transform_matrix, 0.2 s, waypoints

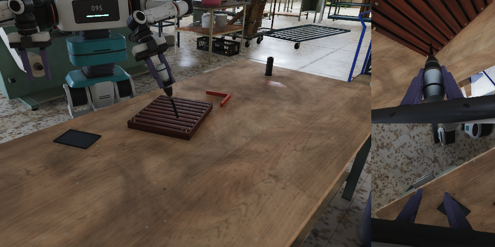R 351 -301 208, 0 0 -100, 34 94 0, 51. L 613 114 195, 56 18 -81, -3 98 20, 37. Base. Camera 1524 -322 559, -77 44 -47, 49 87 0
right matrix: -0.939 0.345 0.000 0.351 0.345 0.939 -0.001 -0.301 0.000 -0.001 -1.000 0.208; gripper: 0.051
left matrix: -0.826 -0.028 0.563 0.613 0.090 0.979 0.181 0.114 -0.557 0.201 -0.806 0.195; gripper: 0.037
base: 0.000 0.000 0.000

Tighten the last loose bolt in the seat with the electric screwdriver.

right matrix: -0.939 0.345 0.000 0.350 0.345 0.939 -0.001 -0.301 -0.001 -0.001 -1.000 0.208
left matrix: -0.873 -0.013 0.487 0.580 0.054 0.991 0.124 0.086 -0.484 0.134 -0.865 0.198; gripper: 0.000
